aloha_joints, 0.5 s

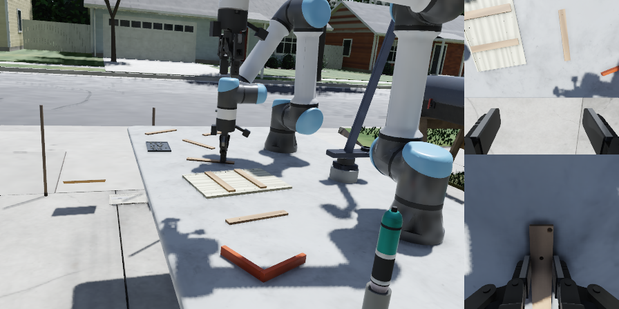R joints 9 5 140 145 90 31, 393 -230 27, 0 -1 -100, 37 93 -1, 23. L joints 12 2 84 86 90 12, 528 188 378, 0 0 -100, 0 100 0, 85. Camera 846 1185 443, -31 -91 -26, -95 31 7
[0.201, 0.035, 1.459, 1.494, 1.571, 0.201, 1.00, 0.161, 0.080, 2.447, 2.529, 1.570, 0.536, 0.27]

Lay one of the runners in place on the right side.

[0.243, -0.005, 1.457, 1.523, 1.590, 0.256, 1.00, 0.157, -0.001, 2.335, 2.256, 1.544, 0.548, 0.00]
